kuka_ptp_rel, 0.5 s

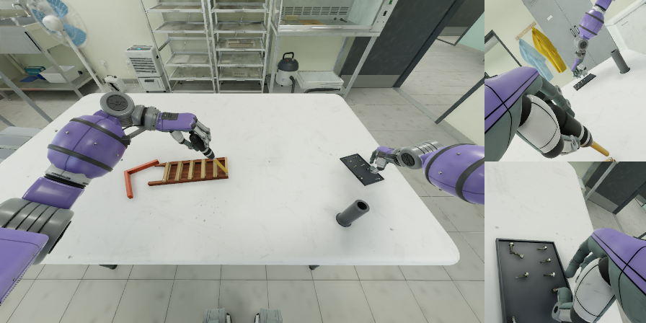R joints 85 62 -86 58 64 -28 39, 576 -531 782, 3 -2 -100, 92 -39 3, 8, tips 17 31 106, 18 63 108, 6 43 74, -10 40 66. L joints 67 38 -28 83 106 -77 -64, 531 127 950, 4 -45 -89, -11 89 -45, 22, tips 15 -24 125, 24 -62 125, 5 -61 126, -10 -43 56. Torso joints 429. Base. Head 0 50. Camera 164 0 1307, 64 0 -77, 0 -100 0

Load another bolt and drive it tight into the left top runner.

R: PTP_REL {A1 -1.16, A2 -1.73, A3 -0.10, A4 -2.81, A5 1.04, A6 1.51, A7 -1.14}
L: PTP_REL {A1 1.07, A2 -0.21, A3 -2.14, A4 5.20, A5 -1.29, A6 2.82, A7 5.84}
L: GRIP(6.8)
SET_torso({t1 1.8})
